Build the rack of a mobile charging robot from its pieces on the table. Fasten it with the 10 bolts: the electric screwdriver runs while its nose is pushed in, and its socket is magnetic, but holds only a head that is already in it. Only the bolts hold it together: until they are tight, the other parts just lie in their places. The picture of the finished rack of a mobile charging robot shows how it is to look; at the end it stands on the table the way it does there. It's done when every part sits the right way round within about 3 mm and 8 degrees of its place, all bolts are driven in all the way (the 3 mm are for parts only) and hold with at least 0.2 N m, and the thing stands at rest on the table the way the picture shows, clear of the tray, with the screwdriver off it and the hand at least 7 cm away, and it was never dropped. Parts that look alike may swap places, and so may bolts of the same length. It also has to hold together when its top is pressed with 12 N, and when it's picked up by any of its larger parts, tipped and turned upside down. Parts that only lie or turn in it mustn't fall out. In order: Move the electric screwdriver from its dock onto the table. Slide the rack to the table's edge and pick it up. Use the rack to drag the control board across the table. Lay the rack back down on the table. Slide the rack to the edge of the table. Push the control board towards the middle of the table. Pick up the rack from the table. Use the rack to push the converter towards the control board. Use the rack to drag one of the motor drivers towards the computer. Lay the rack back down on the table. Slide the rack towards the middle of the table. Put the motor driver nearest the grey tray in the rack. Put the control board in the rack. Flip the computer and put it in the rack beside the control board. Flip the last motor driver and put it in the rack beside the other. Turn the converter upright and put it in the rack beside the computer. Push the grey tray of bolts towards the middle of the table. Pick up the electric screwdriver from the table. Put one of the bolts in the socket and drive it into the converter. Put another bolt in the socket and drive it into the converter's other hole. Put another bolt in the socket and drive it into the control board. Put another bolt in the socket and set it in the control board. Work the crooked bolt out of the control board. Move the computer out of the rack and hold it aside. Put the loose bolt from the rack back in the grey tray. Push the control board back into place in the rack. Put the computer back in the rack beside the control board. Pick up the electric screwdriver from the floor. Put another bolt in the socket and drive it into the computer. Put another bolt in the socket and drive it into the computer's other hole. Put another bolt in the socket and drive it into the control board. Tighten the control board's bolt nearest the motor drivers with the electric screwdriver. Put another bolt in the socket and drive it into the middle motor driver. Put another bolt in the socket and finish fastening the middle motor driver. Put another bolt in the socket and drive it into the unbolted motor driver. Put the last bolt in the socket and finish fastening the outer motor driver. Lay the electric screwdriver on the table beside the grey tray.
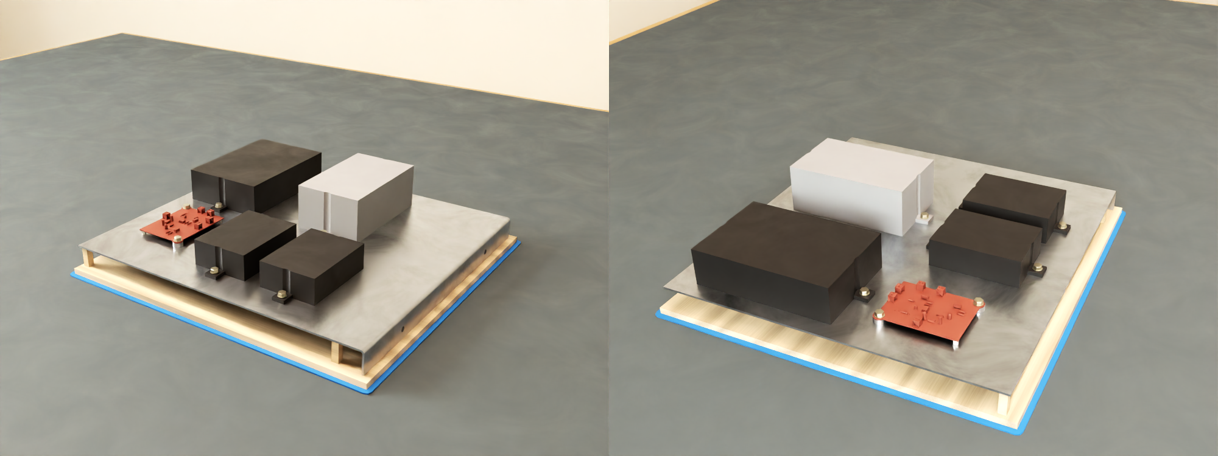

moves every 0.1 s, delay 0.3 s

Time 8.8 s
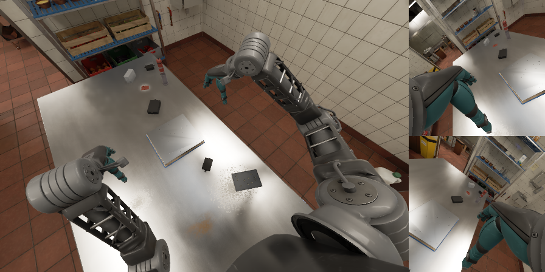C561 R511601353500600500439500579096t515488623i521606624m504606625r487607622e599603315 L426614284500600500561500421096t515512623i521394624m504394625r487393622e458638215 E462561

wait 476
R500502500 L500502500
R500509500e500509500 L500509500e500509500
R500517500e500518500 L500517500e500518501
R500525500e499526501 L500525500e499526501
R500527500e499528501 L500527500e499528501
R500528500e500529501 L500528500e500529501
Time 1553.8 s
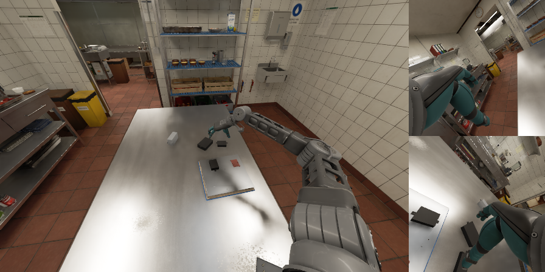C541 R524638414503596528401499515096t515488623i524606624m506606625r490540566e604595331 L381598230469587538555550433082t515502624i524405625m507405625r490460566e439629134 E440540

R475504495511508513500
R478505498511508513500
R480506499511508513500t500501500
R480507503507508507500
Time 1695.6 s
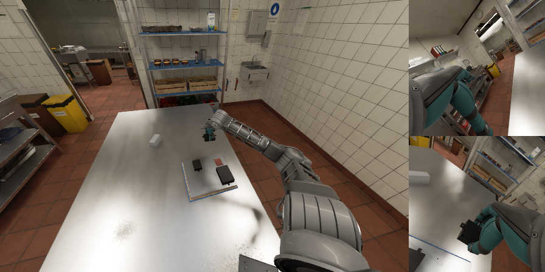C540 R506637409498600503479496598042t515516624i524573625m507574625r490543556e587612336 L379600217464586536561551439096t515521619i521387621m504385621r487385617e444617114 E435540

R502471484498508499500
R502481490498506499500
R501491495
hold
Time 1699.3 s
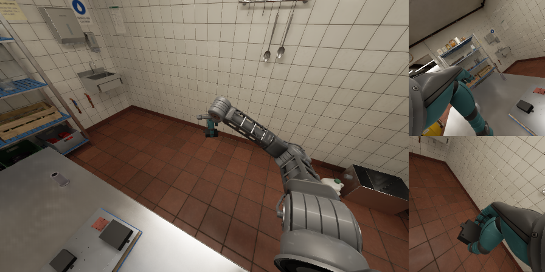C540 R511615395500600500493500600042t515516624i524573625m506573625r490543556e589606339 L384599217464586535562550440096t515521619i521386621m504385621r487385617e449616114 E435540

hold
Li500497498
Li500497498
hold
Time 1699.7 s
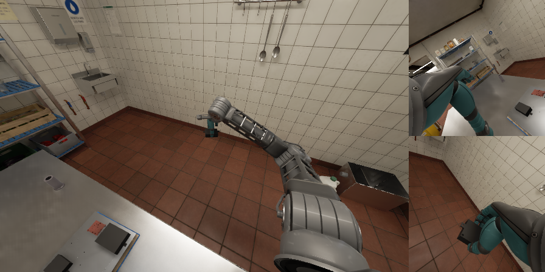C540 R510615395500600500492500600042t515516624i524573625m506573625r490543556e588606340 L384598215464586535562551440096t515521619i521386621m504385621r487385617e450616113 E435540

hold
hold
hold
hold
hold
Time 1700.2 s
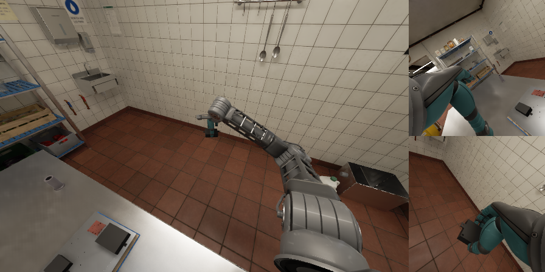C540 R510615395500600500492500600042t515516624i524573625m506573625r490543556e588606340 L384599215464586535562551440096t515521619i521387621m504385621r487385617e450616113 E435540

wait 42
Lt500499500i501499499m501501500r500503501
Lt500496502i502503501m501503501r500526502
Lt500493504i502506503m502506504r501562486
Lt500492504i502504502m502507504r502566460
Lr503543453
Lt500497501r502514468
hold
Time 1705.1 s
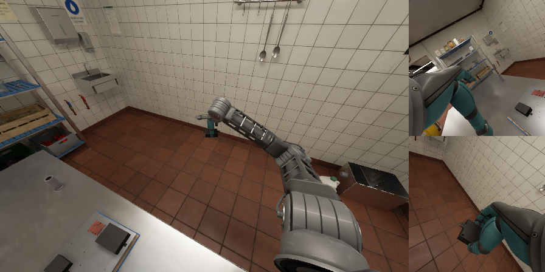C540 R510615395500600500492500600042t515516624i524573625m506573625r490543556e588606340 L384599215464586535562551440096t515518621i522393624m505388622r487417618e450616113 E435540

Lr500501493
Lr500500495
hold
hold
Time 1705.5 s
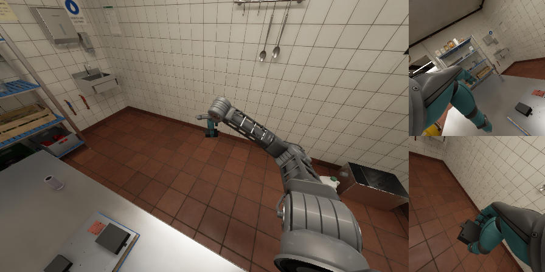C540 R510615395500600500492500600042t515516624i524573625m506573625r490543556e588606340 L384599215464586535562551440096t516512623i523394624m506393625r490460571e450616113 E435540

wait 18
Rm499487495
hold
Rt502527494
Rt502528493m500486495
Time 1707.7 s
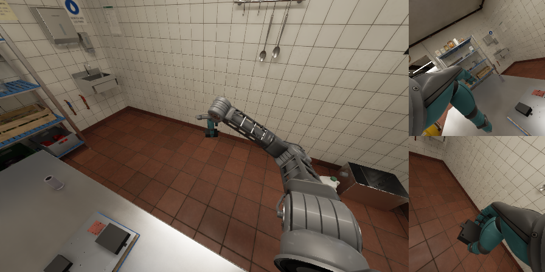C540 R510615395500600500492500600042t515516624i524573625m506573625r490543556e588606340 L384599215464586535562551440096t515512623i523395624m506393625r490460566e450616113 E435540

Rt502529493
Ri499486497
hold
Rt502528493
Ri499487497
E501500
E514503
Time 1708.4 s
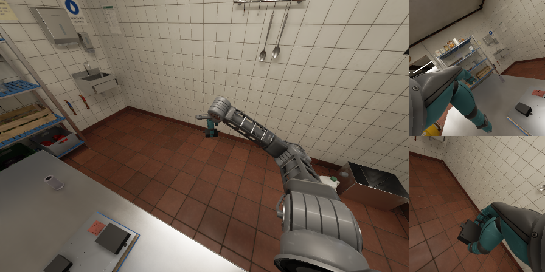C540 R510615395500600500492500600042t515516624i524573625m507573625r490543556e588606340 L384599215464586535562551440096t515512623i523395624m506393625r490460566e450616113 E435540

E539507
E573514
E606520
E632525
Rm499486496 E647527
E650528
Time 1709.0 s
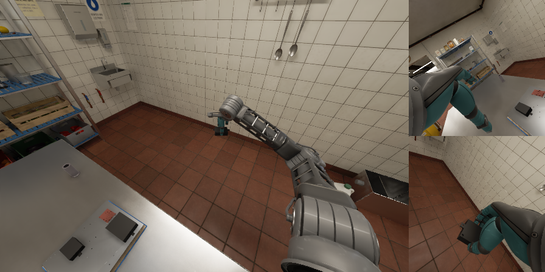C541 R523615394500600500500500600042t515516624i524573625m507573625r490543556e597606333 L383598225467586538557551435096t515512623i523395624m506393625r490460566e441615118 E442542

E639526
E617522
E583515
E548508
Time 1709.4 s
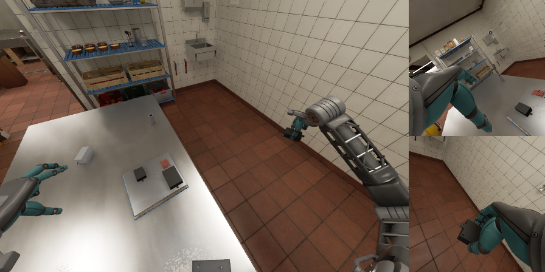C547 R605613361500600500552500586042t515516624i524573625m506573625r490543556e637604270 L398596288491586550516551415096t515512623i523395624m506393625r490460566e392613166 E475548

hold
hold
hold
hold
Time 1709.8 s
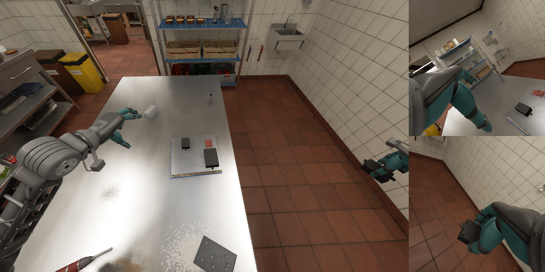C551 R649606300500600500585500553042t515516624i524573625m506573625r490543556e637597205 L431590328514586549476551417096t515512623i523395624m506393625r490460566e372607222 E498552

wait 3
Rt502527494
hold
Rt502526494m499487495
Rm499487496
Ri499488498
Rm500487496
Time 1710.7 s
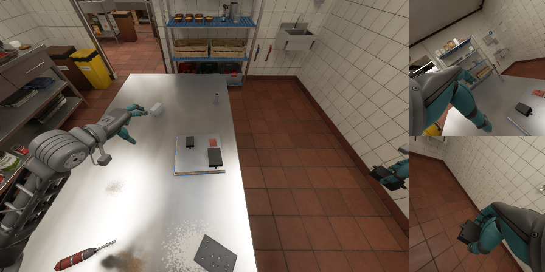C551 R652606293500600500587500549042t515516624i524573625m506573625r490543556e636597199 L436590331516586548472551418096t515512623i523395624m506393625r490460566e372607228 E500552

hold
hold
Rt502525495
Rt502524495m499488496
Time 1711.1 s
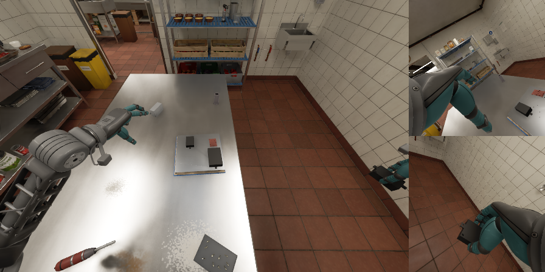C551 R652606293500600500587500549042t515516624i524573625m506573625r490543556e636597199 L436590331516586548472551418096t515512623i523395624m506393625r490460566e372607228 E500552

hold
Rt502523495i498489497
hold
R499500500t502525494i499488497m500488496
R494499500501499502500t502530493i499486497m500486495 L501499498501502499500
R487497501502498505500t502533491i499484496m500484494 L503499495502504497500m500501500
R476496501504496508500t502534490 L505498491503506495500
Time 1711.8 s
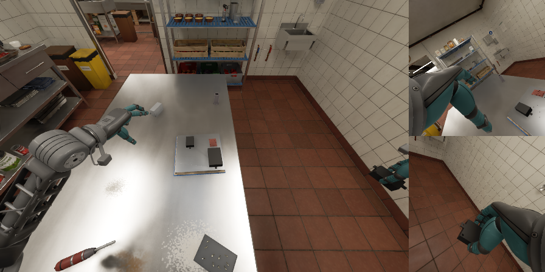C551 R652606293500600500587500549042t515516624i523573625m506573625r490543556e636597199 L436590331516586548472551418096t515512623i523395624m506393625r490460566e372607228 E500552

R465495501505494511500 L507496489504508494500t500499500i500501500m500501500
R457495501506493515500t503533491 L508496486505510493500
R454494502507493516500t503532492m499484495e493514504 L508496485506511493500m500501500
R453494502507493516500t502530493i498485497m499485495 L509496485506511492500
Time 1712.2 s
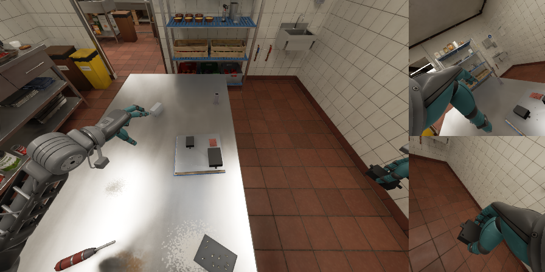C551 R646605294494600502585504552042t515516624i524573625m506573625r490543556e635599199 L437589329522584549470554421096t515512623i523395624m506394625r490460566e371607225 E500552

R453493502507492516500t502527494i498487498m499487496e497506498 L510496485505511491500m500501500
R453494503507492517500t502524495i499488498m500488496 L509496485505511492500i501496499
R453494503507492517500t502522496i499489498m500489497e494510500 L509496485505511492500t500499501i501497499m500501501
R452495503507492517500t502521496i499490498m500490497 L508497486506511492500
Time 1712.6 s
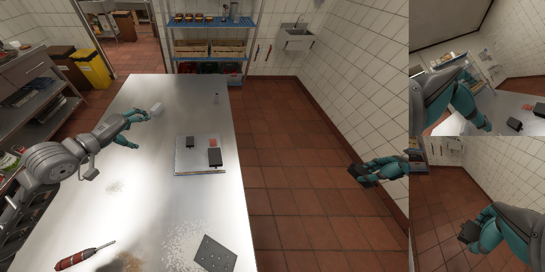C551 R627603294473596510578516561042t515516624i524573625m506573625r490543556e632605200 L442587323537577551465563431096t516511623i523400626m506395625r490460566e369608218 E500552

R452495503507492517500 L508497486506511491500m500502500
R453495503507493517500t502524495i499489498m500489497 L509497486505512492500m500501500
R453495503507493516500t502528494i499487497m500487496 L509496486505512492500t500499500
R452495503507492516500t502530493i499486497m499486496 L509496486506511492500
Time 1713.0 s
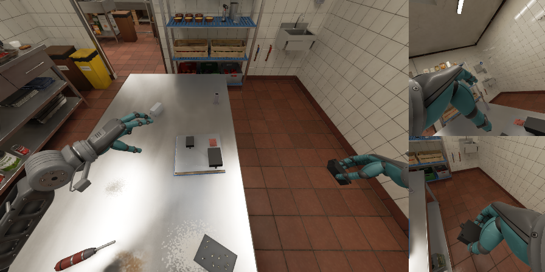C551 R607600295450585514565526571042t515516625i524573625m506573625r490543556e629610200 L446585317554568550463572442096t515510624i524397625m506395626r490460566e368610211 E500552

R452495503507492517500 L510497486506511491500i500501500m500501500
R453495503507493517500t502529493 L510496486506511492500
R453496503507493516500t502527494 L510496486505512492500t499499501m500502500
R452496504508492516500i499487497 L509496486505512492500m500501500
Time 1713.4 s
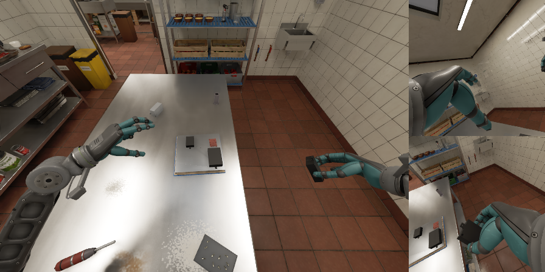C551 R586598296430570516550532580042t515516624i524573625m507573625r490543556e623618203 L450583311569557545463581454096t516509624i524397625m506396626r490460566e374618209 E500552

R451496504508492517500t502526494m500487496 L509497486506511492500i500501501m500501500
R452496504507492517500 L510497486506511492500t500499500
R452495504507493516500 L511497486505511492500
R452496504507493516500t502525495i498488497 L511497489505512492500t500494501i500504500m500502500r500500499
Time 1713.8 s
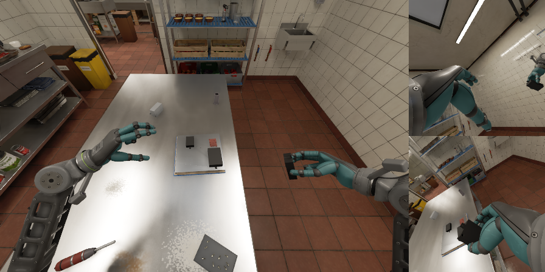C551 R565595298415550513533534588042t515516624i524573625m506573625r490543556e615626205 L455581305581545537466588466095t515509624i524398625m506398625r490460566e384628209 E500552

R451496503507493517500 L512498490506512492500t500488502i499506501m500506500r500500497
R451496503507492517500t503525495 L513499492505511492500t500481503i499509501m500509500
R452496504508493516500t503527494 L514500494504509493500t500505499i500497499m500499500r500500501
R452496505507493516500t503528493i499487497 L519501495503506496500
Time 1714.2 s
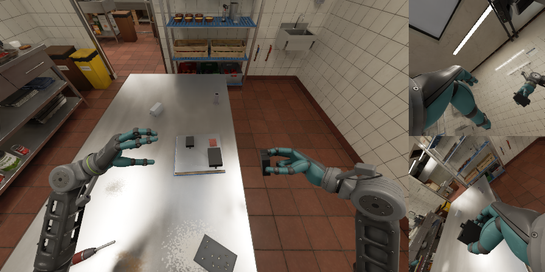C551 R545592299404528507516530594042t515516624i524573625m506573625r490543556e604634207 L459579299591533527473594479092t515506624i524400626m506399625r490460566e394635211 E500552

R451496505507493516500t503529493 L524502496
R451495504507492516500m500487495 L526504498e506502502
R452495503507493516500 L526505501t500501500
R460496503506494513500t502528494e475506505 L525506503
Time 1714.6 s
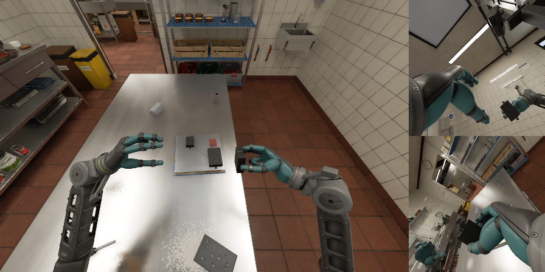C551 R524590300400505498499522597042t515516624i523573625m506573625r490543556e591641208 L466579296596522517479597488085t515502625i523402626m506401626r490460566e402639214 E500552

R471497502504496510500t502528493m499487496e491502505 L525506504
R483499502502498506500t502529493 L522505504
R489500501501499504500t503528494 L517504502
R494500500501499502500t503527494 L508502501
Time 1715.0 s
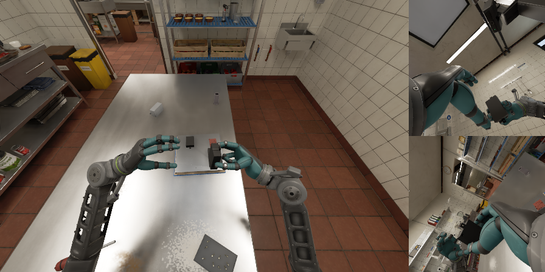C551 R505587300402484487485511598042t515516625i524573625m507573625r490543556e577645211 L476581296596522516479597489092t515507625i524400625m506400625r490460566e406640215 E500552

hold
hold
Rt502527494
hold
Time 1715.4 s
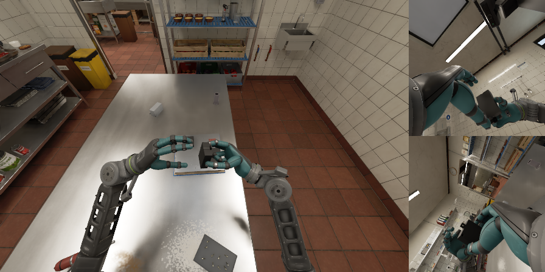C551 R499586301404477484482508598042t515516625i523573625m506573625r490543556e575646212 L483582297596522516479597489092t515507625i524400625m506400625r490460566e409641217 E500552

Rm500488496
hold
hold
hold
hold
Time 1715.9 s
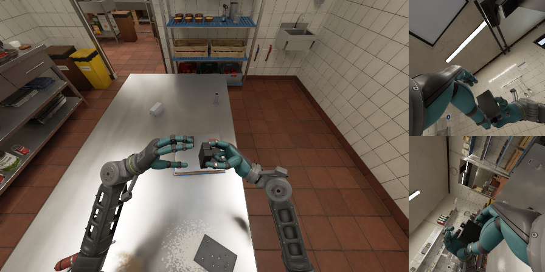C551 R500586301404478484482507598042t515516625i523573625m506573625r490543556e575645212 L483582297596522516479597489092t515507625i524400625m506400625r490460566e409641217 E500552

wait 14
L501501500t500501500i500501500
L507502501t500496501i500503501m500503500r500500499
L514504502500500499500t500490502i500506501m500505500r500500497
L518505502t501482503i500509502m500509500
L518505502t501483502i500509501m500508500r500500497
L517504502t500508498i500495499m500496500r500500502
